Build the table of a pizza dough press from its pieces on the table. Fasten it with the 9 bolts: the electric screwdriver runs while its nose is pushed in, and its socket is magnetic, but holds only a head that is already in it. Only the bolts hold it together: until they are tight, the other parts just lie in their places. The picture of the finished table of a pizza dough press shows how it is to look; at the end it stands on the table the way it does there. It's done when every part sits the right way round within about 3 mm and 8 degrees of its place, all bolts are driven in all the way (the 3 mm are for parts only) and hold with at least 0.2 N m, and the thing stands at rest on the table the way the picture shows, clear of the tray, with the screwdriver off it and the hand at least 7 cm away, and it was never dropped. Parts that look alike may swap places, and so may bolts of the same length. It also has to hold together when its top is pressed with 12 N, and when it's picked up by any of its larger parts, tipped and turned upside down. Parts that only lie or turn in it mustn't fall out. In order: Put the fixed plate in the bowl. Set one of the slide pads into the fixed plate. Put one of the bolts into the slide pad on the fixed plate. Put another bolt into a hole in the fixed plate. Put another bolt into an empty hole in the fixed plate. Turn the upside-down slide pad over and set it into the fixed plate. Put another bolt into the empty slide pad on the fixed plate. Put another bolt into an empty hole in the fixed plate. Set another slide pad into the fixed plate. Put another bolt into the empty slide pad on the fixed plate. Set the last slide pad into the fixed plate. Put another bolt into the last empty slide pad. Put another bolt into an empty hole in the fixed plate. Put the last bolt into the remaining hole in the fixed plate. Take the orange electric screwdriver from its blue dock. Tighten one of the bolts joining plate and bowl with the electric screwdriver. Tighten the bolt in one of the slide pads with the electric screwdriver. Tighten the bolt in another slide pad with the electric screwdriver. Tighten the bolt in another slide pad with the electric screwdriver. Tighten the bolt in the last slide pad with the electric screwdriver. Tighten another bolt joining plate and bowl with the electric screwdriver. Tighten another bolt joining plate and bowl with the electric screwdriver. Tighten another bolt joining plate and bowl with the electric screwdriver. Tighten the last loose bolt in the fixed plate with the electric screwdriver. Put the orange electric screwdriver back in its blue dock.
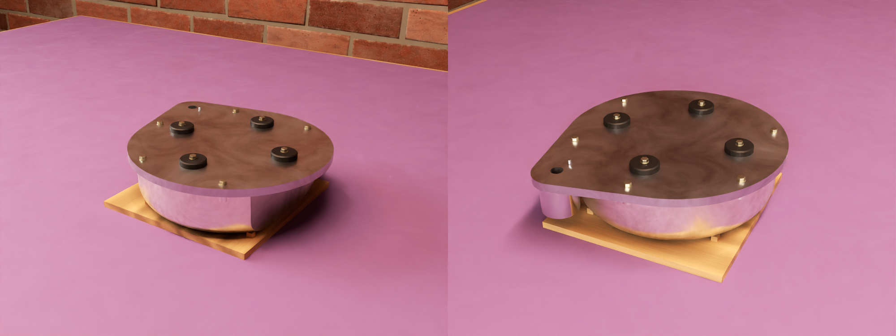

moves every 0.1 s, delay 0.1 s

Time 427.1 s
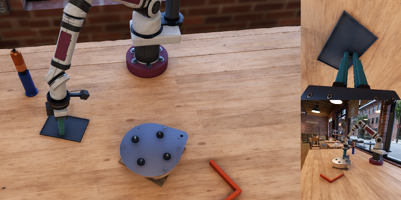C551 R424743412486599496530501405011

hold
R500501500500500500497
R500501500500500500504
hold
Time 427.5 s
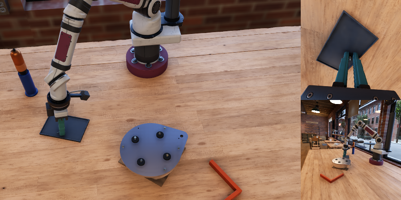C551 R424743412486599496530501405007

R500501500500500500507
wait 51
R500499500
R500494501
R502483500501501499500
R506469499502502496500
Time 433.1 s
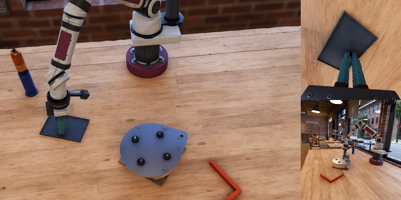C551 R424740412486599496530501405007

R511459497504504492500
R518458496506506488500
R527462496508507483500
R537469496509509478500
